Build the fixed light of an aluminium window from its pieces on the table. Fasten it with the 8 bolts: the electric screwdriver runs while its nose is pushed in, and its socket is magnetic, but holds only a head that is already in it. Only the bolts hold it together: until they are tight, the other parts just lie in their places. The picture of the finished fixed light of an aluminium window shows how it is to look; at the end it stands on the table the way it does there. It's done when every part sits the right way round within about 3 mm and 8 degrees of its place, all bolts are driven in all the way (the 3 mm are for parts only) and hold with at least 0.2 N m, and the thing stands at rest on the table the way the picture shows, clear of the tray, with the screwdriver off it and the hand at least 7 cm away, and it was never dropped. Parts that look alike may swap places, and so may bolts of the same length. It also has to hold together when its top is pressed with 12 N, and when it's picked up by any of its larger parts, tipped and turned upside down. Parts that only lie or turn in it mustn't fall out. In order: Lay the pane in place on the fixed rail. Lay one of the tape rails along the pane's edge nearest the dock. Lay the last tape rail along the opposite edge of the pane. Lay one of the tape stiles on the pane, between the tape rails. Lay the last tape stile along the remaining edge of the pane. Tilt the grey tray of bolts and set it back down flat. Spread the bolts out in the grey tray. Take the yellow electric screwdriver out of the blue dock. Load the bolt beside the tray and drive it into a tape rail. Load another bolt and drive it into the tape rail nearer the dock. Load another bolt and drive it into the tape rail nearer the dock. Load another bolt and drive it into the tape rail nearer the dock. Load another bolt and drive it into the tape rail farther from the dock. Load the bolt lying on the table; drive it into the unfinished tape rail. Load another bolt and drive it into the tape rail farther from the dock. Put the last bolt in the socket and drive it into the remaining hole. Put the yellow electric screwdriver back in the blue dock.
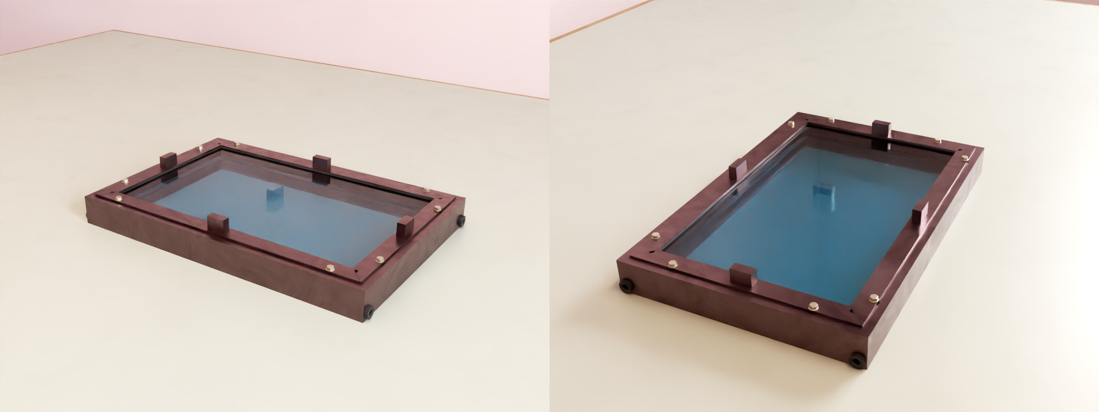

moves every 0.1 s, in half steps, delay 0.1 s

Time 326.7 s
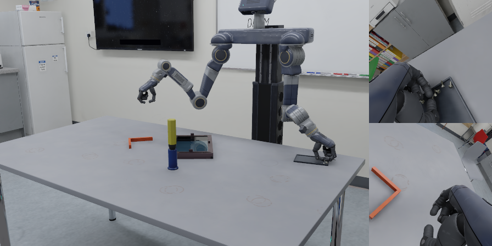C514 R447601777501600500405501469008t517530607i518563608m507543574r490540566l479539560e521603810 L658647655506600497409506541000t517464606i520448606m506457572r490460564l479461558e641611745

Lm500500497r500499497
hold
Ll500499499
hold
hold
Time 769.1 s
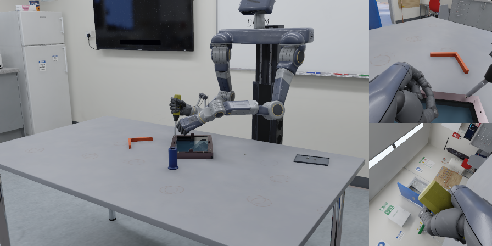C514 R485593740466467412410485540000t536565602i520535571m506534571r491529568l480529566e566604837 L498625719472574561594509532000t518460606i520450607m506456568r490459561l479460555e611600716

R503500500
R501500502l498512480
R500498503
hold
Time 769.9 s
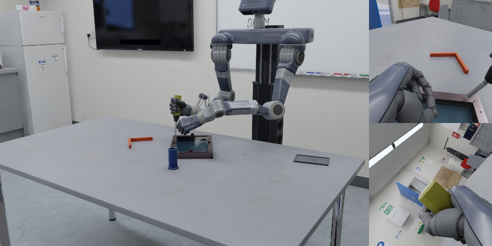C514 R485593740466467412410485540000t537564603i520535571m505534571r491529568l479529566e566604837 L498625719472574561594509532000t518460606i520450607m506456568r490459561l479460555e611600716

hold
R504498502
R501498504
Ri501510483
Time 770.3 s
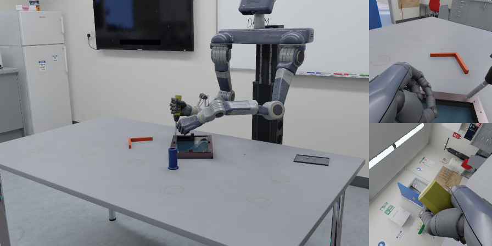C514 R486593741466467412410485540000t536565602i520535571m505534571r491529568l479529566e566603837 L498625719472574561594509532000t518460606i520450607m506456568r490459561l479460555e611600716

R501498504
R501500502502500499500
hold
Rt497509495
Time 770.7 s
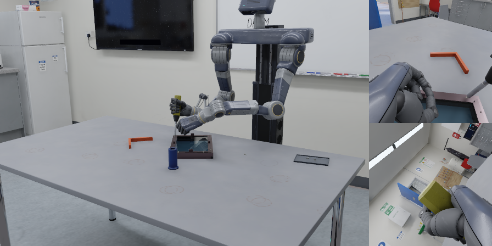C514 R485593741466466412410486540000t536565602i520535571m505534571r491529568l479529566e566603837 L498625719472574561594509532000t518460606i520450607m506456568r490459561l479460555e611600716

hold
hold
Rm500512485
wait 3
R498498491509500498500
R495500478516500494500
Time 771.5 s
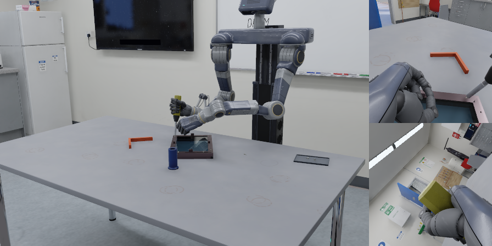C514 R485594741466467412410485540000t536565603i520535571m505534571r491529568l479529566e566604837 L498625719472574561594509532000t518460606i520450607m506456568r490459561l479460555e611600716

R492500475518500493500l499512479
R492500478516500494500
R497500487
R502500496504500499500t498509494r498514484
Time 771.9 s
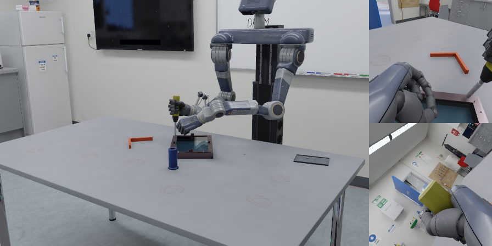C514 R483595736465477409409485538000t536565603i520535571m505534571r491529568l480529565e567605834 L498625719472574561594509532000t518460606i520450607m506456568r490459561l479460555e611600716

R504498502
Rl498512479
R504498505
hold
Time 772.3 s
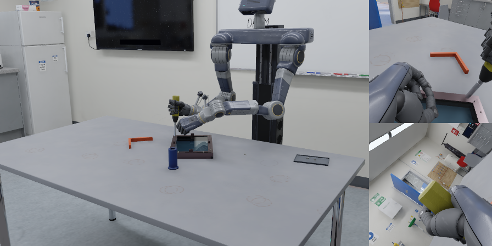C514 R483595735465479409409485538000t536565602i520535571m505534571r491529568l479529565e567605834 L498625719472574561594509532000t518460606i520450607m506456568r490459561l479460555e611600716

hold
hold
R504500502
hold
R499502493507500496500
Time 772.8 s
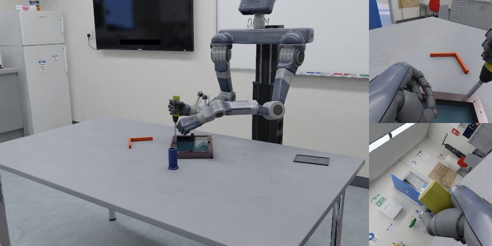C514 R484595735465478409409484538000t536565602i520535571m505534571r491529568l479528565e567605834 L498625719472574561594509532000t518460606i520450607m506456568r490459561l479460555e611600716

R496502483513500494500
R495504478516500494500
R495504478513500494500i502509482
R495504478513500494500
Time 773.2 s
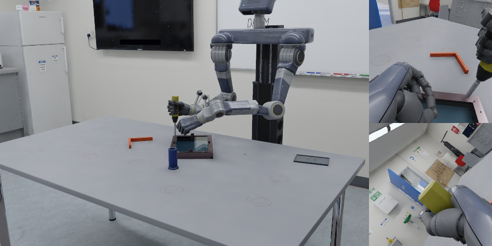C514 R482596731465488407408484537000t536565602i520535571m505534571r491529568l479528565e568606831 L498625719472574561594509532000t518460606i520450607m506456568r490459561l479460555e611600716

R496506480513500494500m500512486
R497506487
R500504494502500499500
R502504499
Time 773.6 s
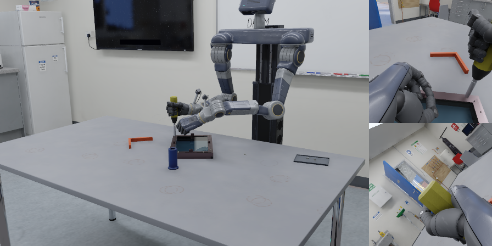C514 R481597728465495407408484535000t537565602i520535571m506534571r491529568l479528565e568607828 L498625719472574561594509532000t518460606i520450607m506456568r490459561l479460555e611600716

R502504499
R502504499
R502504499
R500506500
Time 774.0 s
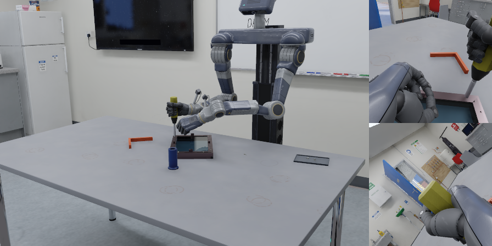C514 R481598728465496406408484535000t537565602i520535571m506534571r491529568l479528565e568607828 L498625719472574561594509532000t518460606i520450607m506456568r490459561l479460555e611600716

hold
hold
R503504500
Rl499512480
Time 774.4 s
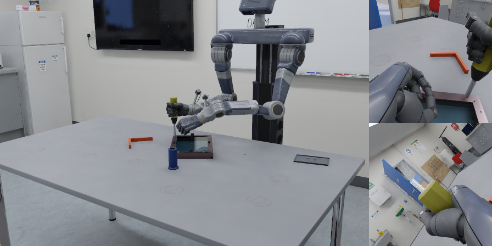C514 R481598728465496406408484535000t537565602i520535571m506534571r491529568l479528565e568607828 L498625719472574561594509532000t518460606i520450607m506456568r490459561l479460555e611600716

R501506502
hold
R502506499
hold
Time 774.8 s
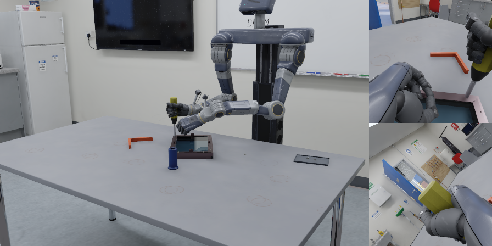C514 R481598728465496406408484535000t537565602i520535571m506534571r491529568l480529565e568607828 L498625719472574561594509532000t518460606i520450607m506456568r490459561l479460555e611600716

hold
hold
R501506502i501510482
hold
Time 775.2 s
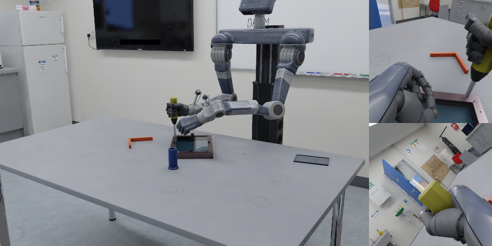C514 R481599728465496406408484535000t537565602i520535571m506534571r491529568l480529565e568607828 L498625719472574561594509532000t518460606i520450607m506456568r490459561l479460555e611600716

hold
R502506499l498512480
hold
hold
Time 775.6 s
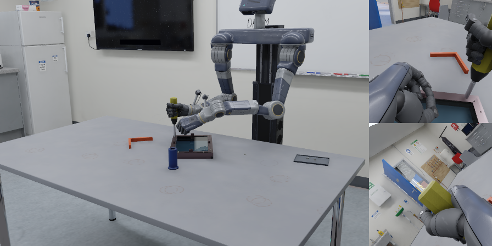C514 R481599728465496406408484535000t537565602i520535571m506534571r491529568l480529565e568607828 L498625719472574561594509532000t518460606i520450607m506456568r490459561l479460555e611600716

Rm499512486
hold
hold
hold
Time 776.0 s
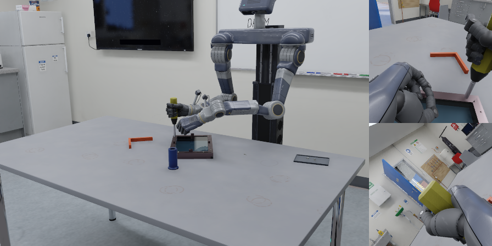C514 R481599728465496406408484535000t537565602i520535571m505534571r491529568l479529565e568607828 L498625719472574561594509532000t518460606i520450607m506456568r490459561l479460555e611600716

hold
hold
hold
hold
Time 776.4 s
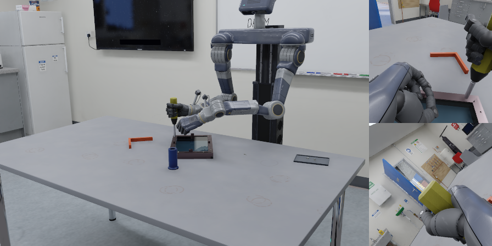C514 R481599728465496406408484535000t537565602i520535571m505534571r491529568l479529565e568607828 L498625719472574561594509532000t518460606i520450607m506456568r490459561l479460555e611600716

hold
hold
hold
hold
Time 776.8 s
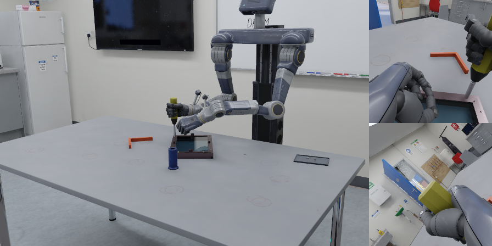C514 R481599728465496406408484535000t537565602i520535571m505534571r491529568l479529565e568607828 L498625719472574561594509532000t518460606i520450607m506456568r490459561l479460555e611600716

hold
hold
hold
hold
hold
hold
Rm500512486
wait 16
Rr499514485
hold
hold
R503502500 L506500498
R504496505 L519498492499496498500
R504490507 L538498483496492495500
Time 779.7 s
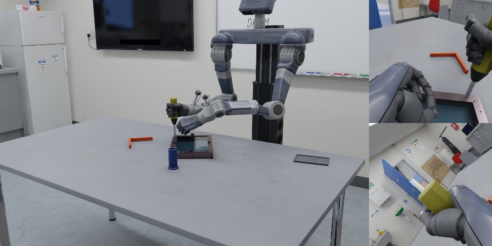C514 R481599728465496406408484535000t537565602i520535571m506534571r492529568l480529565e568607828 L499625718472574561594509533000t518460606i520450607m506456568r490459561l479460555e613601717

R505484506 L560500475494488492500
R504474502 L577500467492484491500
R503452500r498514485 L588498462491484489500
R502440499 L593496458491482489500m500500501
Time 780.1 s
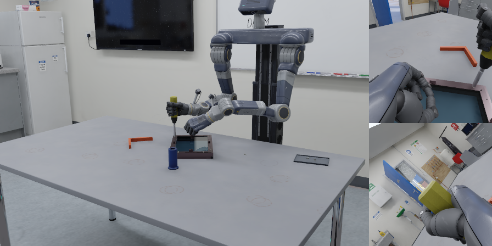C514 R481596728465494406408484535000t536565602i520535571m506534571r492529568l479529565e568607828 L510626713470578555591506540000t518460606i520450607m506456568r490459561l479460555e621605720

R499430498 L595498457491482489500t500501500i500498500m500500502r500500501l500500502
R499430498 L593502458491482489500t500504500i499494500m500500504r500500502l500501502
R500444500 L590506458490482488500t500505500i499491500m500500505l500501503
R503464500 L590510458490484488500r500500502l500500502
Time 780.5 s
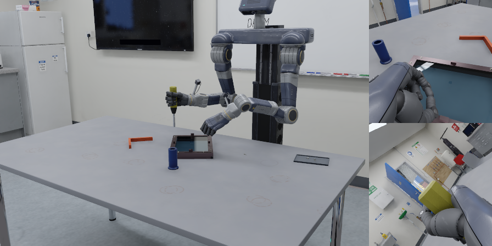C514 R480582727465494407408484536000t536565602i520535571m506534571r491529568l479529565e570607824 L530625703469584546585503553000t518461606i520448607m506457571r490459562l479461557e632609729

R503482500i502510483 L590514458491484489500i499496501r500500502l500500502
Rr498514484 L590518458491484489500
L589522459491484489500r500501502l500500501
L590526461494486490500
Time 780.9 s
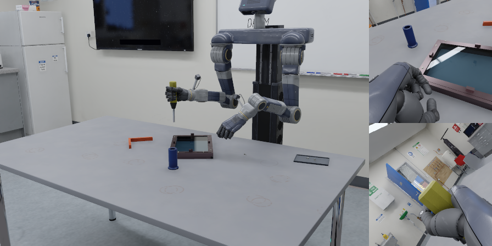C514 R480577727465494407408484536000t537565602i520535571m506534571r491529568l479529565e569608823 L549628693470589535577500563001t518465606i518441608m506457574r490459565l479461559e639611739

L589528459494486490500
L584528463492486491500
L572534471492488491500
L556540479494490492500
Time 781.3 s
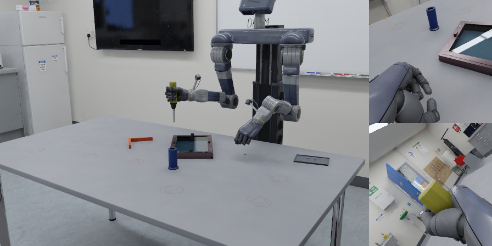C514 R480577727465494407408484536000t537565602i520535571m506534571r491529568l479529565e569608823 L568635684473592527570499572002t518465606i518440608m506457574r490460566l479461559e643611749

L529538488
L510530497
L501516502
hold
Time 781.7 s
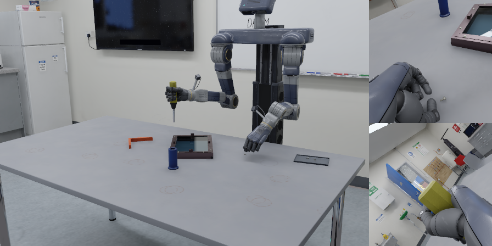C514 R480577727465494407408484536000t537565602i520535571m506534571r491529568l479529565e569608823 L575643681475594524566499575002t518465606i518440608m506457574r490460566l479461559e643610753

hold
hold
Ri501510482
hold
hold
Rm499512486
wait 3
L500502503500498500500
L493510511500496500500
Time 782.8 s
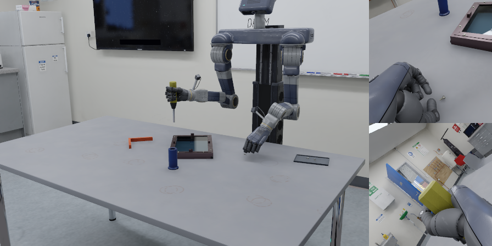C514 R480577727465494407408484536000t536565602i520535571m505534571r491529568l479529565e569608823 L575643681475594524566499575002t518465606i518440608m506457574r490460566l479461559e643610754

L487520519500494500500
L490522516500494500500
L495518510
L500510503
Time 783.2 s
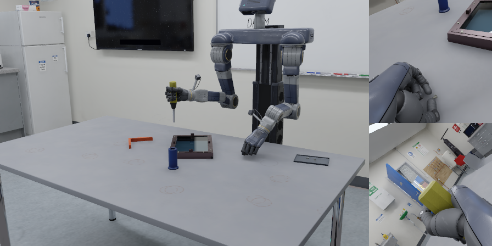C514 R480577727465494407408484536000t536565602i520535571m505534571r491529568l479529565e569608823 L573647684475594523563498577002t518465606i518440608m506457574r490460566l479461559e645610756

hold
Rt497509494
Rm500512486
hold
Rt497509495
L501500502
L500504503
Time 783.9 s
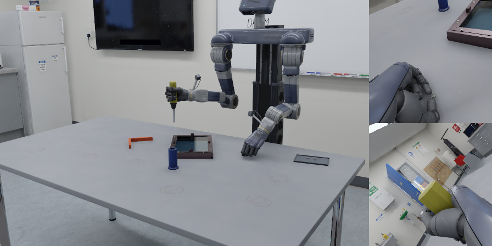C514 R480577727465494407408484536000t536565602i519535571m505534571r491529568l479529565e569608823 L573648684474594523563498577002t518465606i518440608m506457574r490460566l479461559e645610756

L500506503
hold
L501504504500500500500
hold
Lt499501501
